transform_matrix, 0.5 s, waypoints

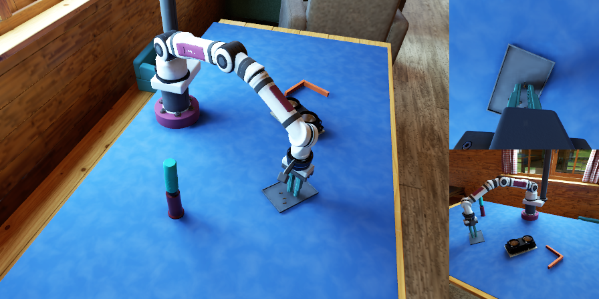R 493 -244 19, 4 8 -100, 90 -44 0, 12. Camera 486 -901 814, -22 67 -71, 95 31 0
matrix: 0.434 0.900 0.036 0.493 0.897 -0.436 0.080 -0.244 0.088 -0.002 -0.996 0.019; gripper: 0.012

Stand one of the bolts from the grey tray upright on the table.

matrix: 0.442 0.896 0.037 0.493 0.893 -0.443 0.080 -0.245 0.088 -0.002 -0.996 0.016
